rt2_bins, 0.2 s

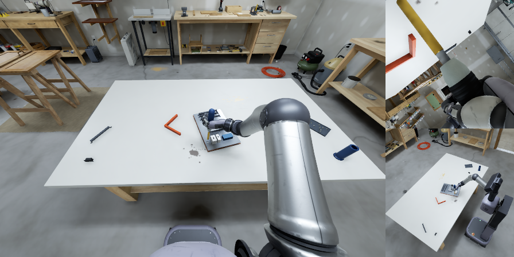R 626 -77 943, 92 39 -8, -40 90 -18, 0, tips 14 56 98, 18 60 104, 4 32 102, -10 45 102. Base. Head 0 50. Camera 129 -2 1434, 65 0 -76, 0 -100 0

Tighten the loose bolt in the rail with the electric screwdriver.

0 128 128 122 128 128 128 255 128 128 128 128 128 128 128 128 128 128 129 128 128 128 128 128 128
